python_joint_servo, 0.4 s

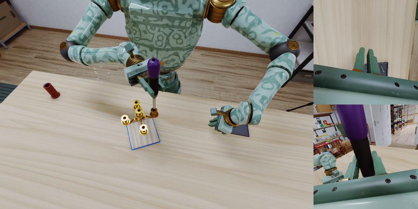R joints 70 28 -76 122 4 -53 -95, 519 65 318, 72 70 1, 70 -72 1, 29. L joints 75 61 -84 91 -106 93 -104, 444 315 52, -24 -32 -92, -96 22 17, 8. Torso joints 282. Base. Camera 827 130 690, -56 -12 -82, -21 98 0
right.servo_j([1.223, 0.487, -1.321, 2.134, 0.075, -0.923, -1.649])
right.gripper.move(0.029)
left.servo_j([1.304, 1.065, -1.471, 1.590, -1.852, 1.615, -1.807])
left.gripper.move(0.008)
torso.move(0.282)
base.move(0.000, 0.000, 0.000)

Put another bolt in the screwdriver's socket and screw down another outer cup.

right.servo_j([1.224, 0.487, -1.320, 2.135, 0.077, -0.926, -1.649])
right.gripper.move(0.001)
left.servo_j([1.290, 1.343, -1.505, 1.830, -2.085, 1.502, -1.703])
left.gripper.move(0.009)
